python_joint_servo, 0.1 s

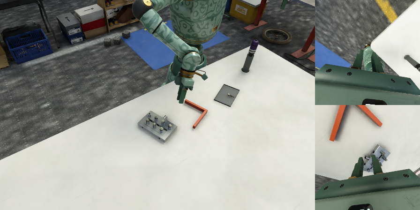R joints 22 96 -50 111 75 -72 4, 332 -578 109, 10 -39 -92, 76 -57 32, 24. L joints 58 69 -39 119 138 -139 113, 400 361 267, 0 0 -100, 30 -95 -1, 24. Torso joints 333. Base. Camera 758 -1227 911, -45 51 -74, 75 66 0
right.servo_j([0.386, 1.668, -0.869, 1.942, 1.308, -1.261, 0.071])
right.gripper.move(0.024)
left.servo_j([1.017, 1.202, -0.689, 2.071, 2.404, -2.423, 1.980])
left.gripper.move(0.024)
torso.move(0.333)
base.move(0.000, 0.000, 0.000)

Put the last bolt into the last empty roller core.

right.servo_j([0.397, 1.658, -0.865, 2.014, 1.266, -1.186, 0.222])
left.servo_j([1.017, 1.202, -0.689, 2.071, 2.403, -2.423, 1.979])
